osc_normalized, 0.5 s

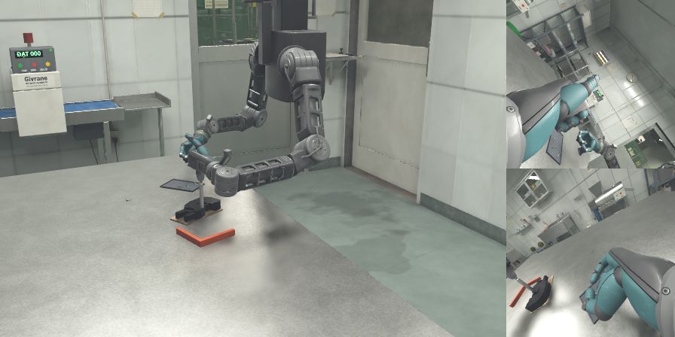R 412 43 98, -8 88 -47, 100 5 -7, 4, tips 18 33 106, 18 60 108, 6 43 74, -10 41 66. L 421 356 236, -35 -91 20, -94 34 -7, 0, tips 67 -95 79, 22 -37 75, 5 -34 69, -11 -32 64. Base. Camera 699 2073 700, -24 -92 -30, -97 26 -1

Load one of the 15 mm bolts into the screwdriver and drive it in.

[0.000, 0.000, 0.000, 0.000, 0.000, 0.000, 0.93, 0.000, 0.000, 0.000, 0.000, 0.000, 0.000, 0.000, 0.000, 0.000, 0.000, 0.000, 0.000, -0.003, -0.002, -0.005, 0.000, 0.000, 0.000, 1.00, 0.000, 0.000, 0.000, 0.001, 0.006, -0.004, 0.000, 0.000, 0.000, 0.000, 0.000, 0.000, 0.000, 0.000, 0.000]
